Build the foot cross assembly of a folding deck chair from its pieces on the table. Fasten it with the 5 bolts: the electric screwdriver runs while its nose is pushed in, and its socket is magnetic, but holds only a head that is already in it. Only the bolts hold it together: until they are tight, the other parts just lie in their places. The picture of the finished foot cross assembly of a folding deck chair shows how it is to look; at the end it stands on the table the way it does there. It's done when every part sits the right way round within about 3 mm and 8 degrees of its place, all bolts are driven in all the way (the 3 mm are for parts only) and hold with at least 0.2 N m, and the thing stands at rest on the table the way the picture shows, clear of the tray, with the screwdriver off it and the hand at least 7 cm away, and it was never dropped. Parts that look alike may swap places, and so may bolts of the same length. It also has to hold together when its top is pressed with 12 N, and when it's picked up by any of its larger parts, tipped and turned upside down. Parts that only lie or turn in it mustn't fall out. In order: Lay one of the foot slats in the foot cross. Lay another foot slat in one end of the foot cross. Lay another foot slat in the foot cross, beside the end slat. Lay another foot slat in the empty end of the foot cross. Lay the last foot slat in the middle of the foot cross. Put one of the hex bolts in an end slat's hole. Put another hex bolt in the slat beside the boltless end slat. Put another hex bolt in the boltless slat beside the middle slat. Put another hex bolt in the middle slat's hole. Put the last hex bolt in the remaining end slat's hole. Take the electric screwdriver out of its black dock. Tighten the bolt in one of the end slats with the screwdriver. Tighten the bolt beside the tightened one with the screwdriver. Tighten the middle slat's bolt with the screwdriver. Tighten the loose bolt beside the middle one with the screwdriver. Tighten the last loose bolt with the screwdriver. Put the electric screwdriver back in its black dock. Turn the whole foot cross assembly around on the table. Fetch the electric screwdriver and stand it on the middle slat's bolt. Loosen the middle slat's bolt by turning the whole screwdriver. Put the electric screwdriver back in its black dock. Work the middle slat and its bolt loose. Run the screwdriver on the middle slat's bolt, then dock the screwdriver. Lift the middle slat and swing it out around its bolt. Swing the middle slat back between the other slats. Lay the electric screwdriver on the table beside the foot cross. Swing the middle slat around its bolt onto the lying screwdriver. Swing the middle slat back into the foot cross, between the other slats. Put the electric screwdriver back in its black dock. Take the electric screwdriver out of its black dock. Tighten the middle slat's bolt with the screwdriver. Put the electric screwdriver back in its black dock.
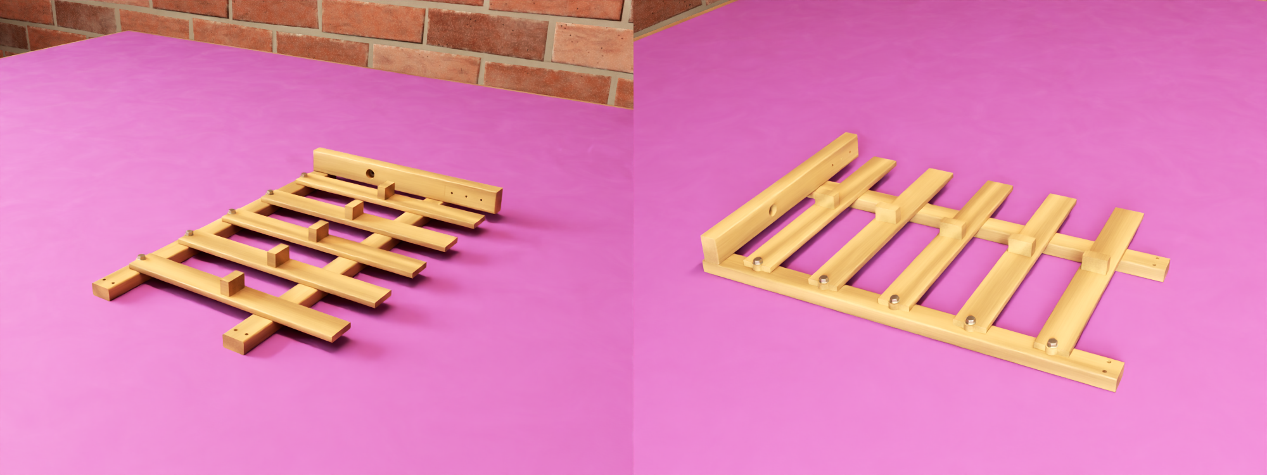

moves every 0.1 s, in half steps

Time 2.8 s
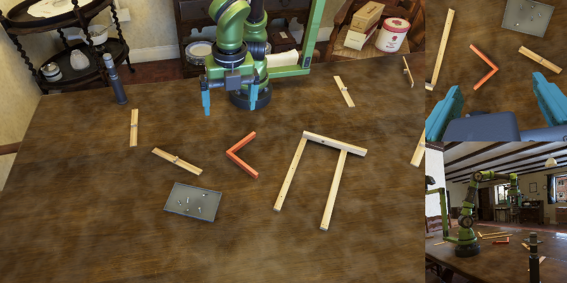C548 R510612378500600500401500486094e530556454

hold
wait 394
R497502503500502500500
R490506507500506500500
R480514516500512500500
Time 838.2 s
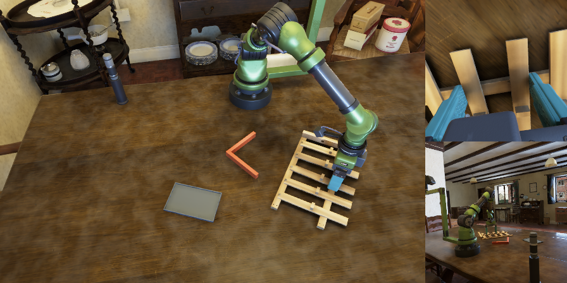C548 R591681377500600500453500412084e540581418

R500502500496500501500
R500504500494500503500
hold
R500506497493500504500
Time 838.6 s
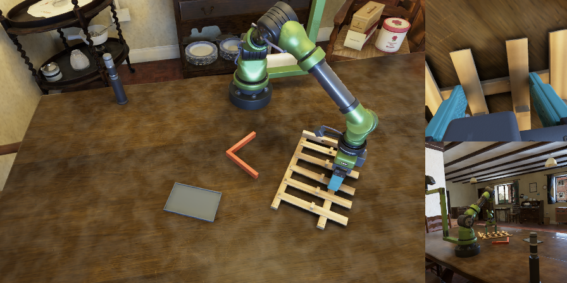C548 R591681377500600499453499412084e540581418

R500508497491500505500
hold
hold
R500508497490500504500
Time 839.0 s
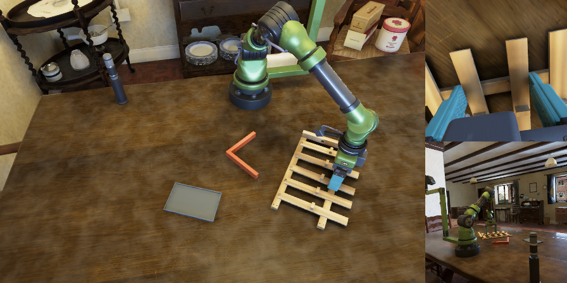C548 R591681377499600499453499412084e541581418

hold
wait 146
R499510496
hold
hold
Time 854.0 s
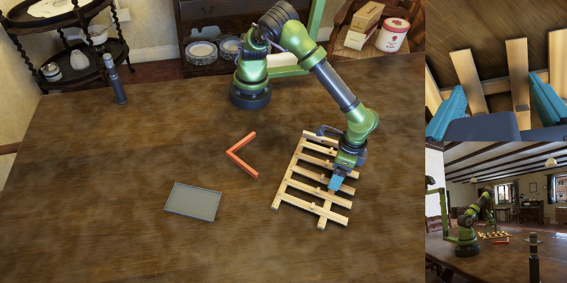C548 R591681377499600498453498412084e541580418

R499510496490500504500
R499512496
R499512496488500505500
hold
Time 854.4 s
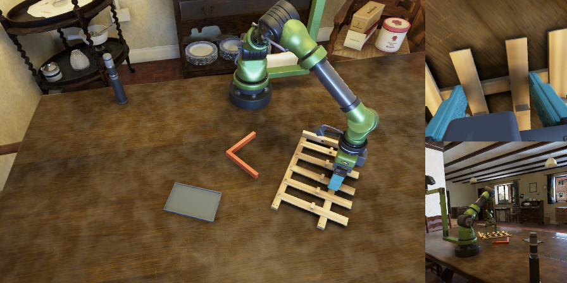C548 R591681377498600497453497412084e541580418

R499514496488500505500
hold
hold
hold
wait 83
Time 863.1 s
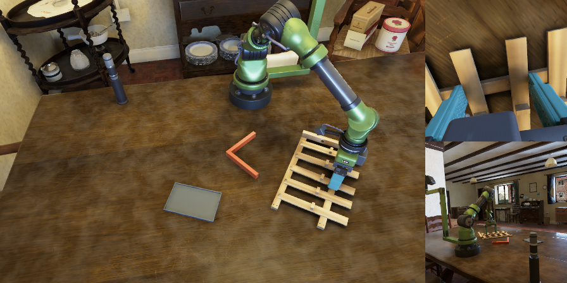C548 R591681377498600496452496412084e542580419

hold
R499514496493500501500
R500500500501500499504
R501500504
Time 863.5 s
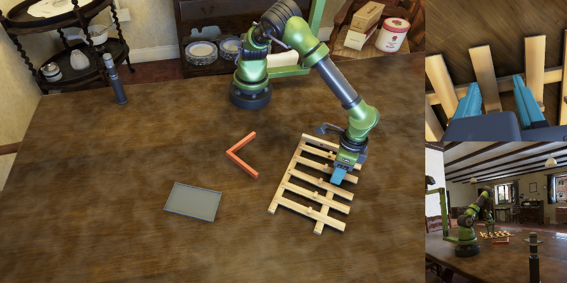C548 R591681377497600495453494412044e543579420

hold
hold
hold
hold
hold
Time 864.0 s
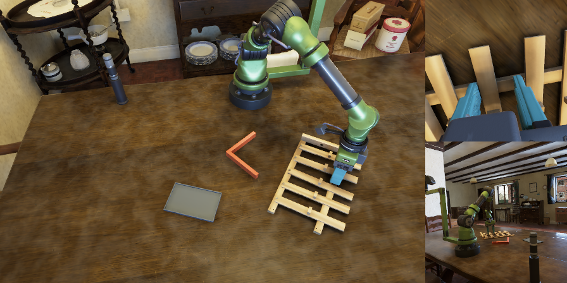C548 R591681377498600494453494412054e542579420

hold
hold
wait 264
R500498500
R500492500
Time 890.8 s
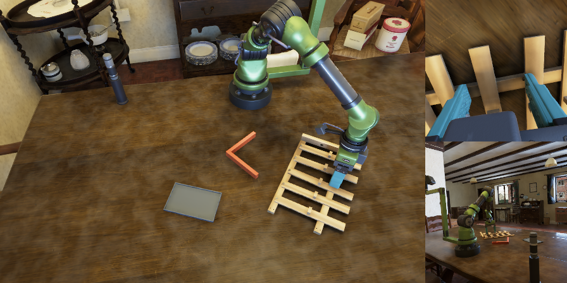C548 R591681377498600494453494412075e542579420

R501484499
R503476492
R502474479503502500500
R503482462504506499500
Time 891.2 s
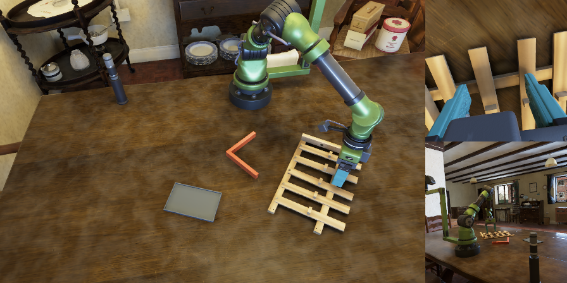C548 R592676375498600495452494412075e542578420

R502496449506506497460
R502508446506506497500
R500518453504504499500
R501526469503502497500
